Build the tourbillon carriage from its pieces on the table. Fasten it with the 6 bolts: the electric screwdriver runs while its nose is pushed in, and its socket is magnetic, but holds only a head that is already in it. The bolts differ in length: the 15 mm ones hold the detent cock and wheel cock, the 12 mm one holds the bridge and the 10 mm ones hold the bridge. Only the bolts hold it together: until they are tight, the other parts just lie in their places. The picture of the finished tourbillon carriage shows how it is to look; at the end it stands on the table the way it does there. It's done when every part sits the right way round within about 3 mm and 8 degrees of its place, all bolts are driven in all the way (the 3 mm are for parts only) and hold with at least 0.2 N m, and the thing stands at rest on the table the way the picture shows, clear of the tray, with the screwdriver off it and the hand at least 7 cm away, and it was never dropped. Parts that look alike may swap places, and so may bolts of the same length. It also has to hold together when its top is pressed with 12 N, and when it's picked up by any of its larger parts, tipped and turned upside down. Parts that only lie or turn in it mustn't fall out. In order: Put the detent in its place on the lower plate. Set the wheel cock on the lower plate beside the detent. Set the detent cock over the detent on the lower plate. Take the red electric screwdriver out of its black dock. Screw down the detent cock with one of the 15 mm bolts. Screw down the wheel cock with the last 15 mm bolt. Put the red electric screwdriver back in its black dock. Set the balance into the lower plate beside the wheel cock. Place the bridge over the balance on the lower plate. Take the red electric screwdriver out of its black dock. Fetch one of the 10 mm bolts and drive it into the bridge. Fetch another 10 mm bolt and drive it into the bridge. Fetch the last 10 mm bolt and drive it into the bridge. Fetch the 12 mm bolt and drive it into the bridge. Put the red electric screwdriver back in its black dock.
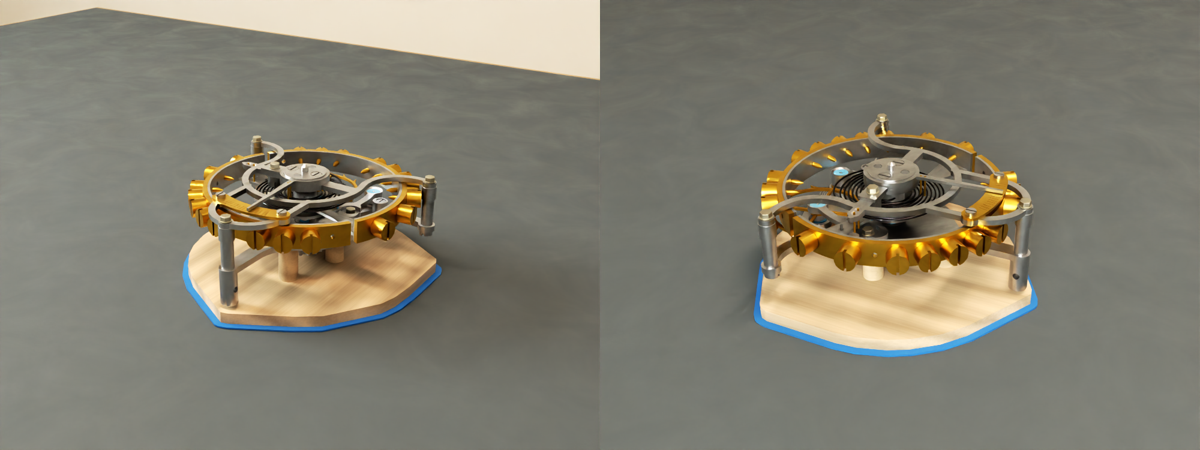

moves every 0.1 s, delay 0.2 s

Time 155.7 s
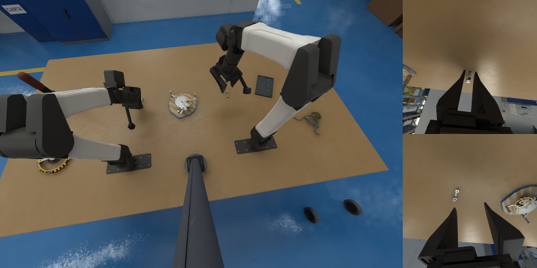C567 R533630363491599512419500441060 L419655354510584553401504513003

hold
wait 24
L499501500
L500497501
L502489502
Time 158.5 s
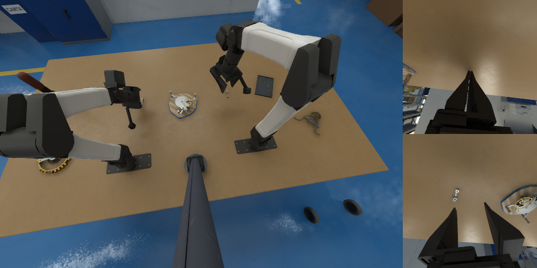C567 R533630363491599512419500441060 L419655355510584553401504513003

L504481504500500498500
L512473510502500495500
L521469517503501491500
L532468525503501485500
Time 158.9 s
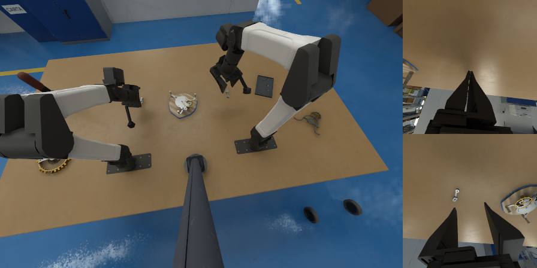C567 R533630363491599512419500441060 L421650355512585552401506513003

R500500500500500501464 L541469531503501480500
R496498503500502502500 L548472533502502477500
R490497506499505503500 L552474532501503476500
R481494513499510506500 L556476530499504474500
